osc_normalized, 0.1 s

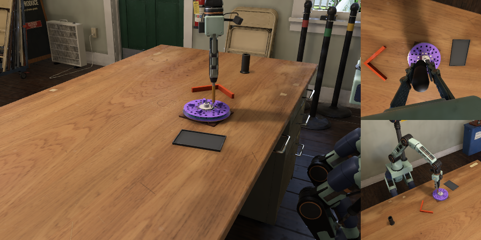R 540 231 160, -8 7 -99, -43 90 10, 32. Base. Camera 110 1312 509, 42 -81 -42, -89 -46 1

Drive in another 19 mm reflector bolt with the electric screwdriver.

[0.017, 0.000, -0.001, -0.029, -0.035, 0.001, 1.00, 0.000, 0.000, 0.000]
